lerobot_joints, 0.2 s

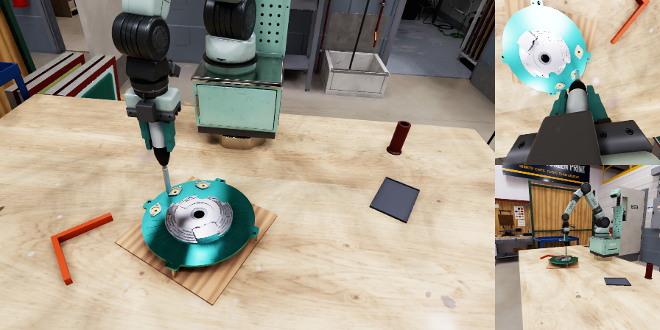R joints 14 26 -1 124 1 29 -14, 374 -129 205, -1 0 -100, -2 -100 0, 35. Camera 916 107 600, -78 -6 -62, -11 99 3
{"j1.pos": 14.0, "j2.pos": 26.2, "j3.pos": -1.0, "j4.pos": 124.3, "j5.pos": 0.6, "j6.pos": 29.4, "j7.pos": -14.0, "grip.pos": 37}

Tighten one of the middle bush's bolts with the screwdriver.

{"j1.pos": 14.0, "j2.pos": 26.8, "j3.pos": -1.0, "j4.pos": 124.6, "j5.pos": 0.6, "j6.pos": 28.5, "j7.pos": -14.0, "grip.pos": 0}
